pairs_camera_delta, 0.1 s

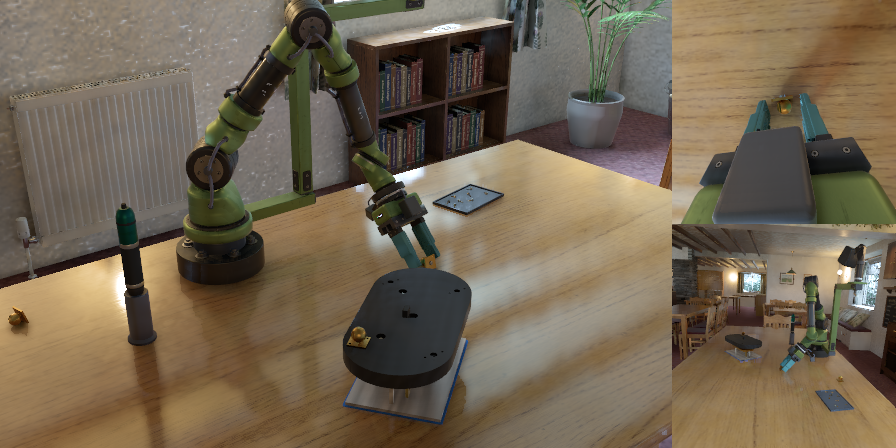R 168 66 1532, 46 88 -11, -72 30 -62, 45. Camera 718, -2 -91 -42

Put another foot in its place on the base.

position x=+0 y=+0 z=+0 grip=-40
